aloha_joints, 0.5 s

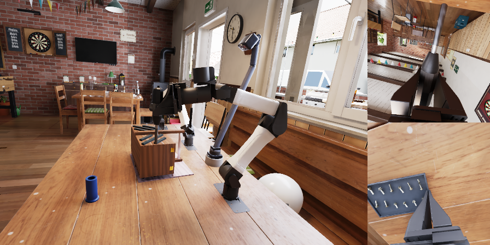R joints -64 32 89 62 92 -61, 182 -651 15, -5 2 -100, 6 100 2, 3. L joints 5 -36 113 23 86 -1, 380 262 348, 98 -15 -17, 15 99 0, 34. Camera 474 923 483, -28 -93 -24, -96 27 7
[0.087, -0.632, 1.976, 0.395, 1.508, -0.011, 0.46, -1.115, 0.553, 1.550, 1.080, 1.610, -1.059, 0.04]

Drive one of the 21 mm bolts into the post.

[0.086, -0.632, 1.976, 0.395, 1.508, -0.011, 0.33, -1.113, 0.553, 1.532, 1.110, 1.607, -1.057, 0.24]
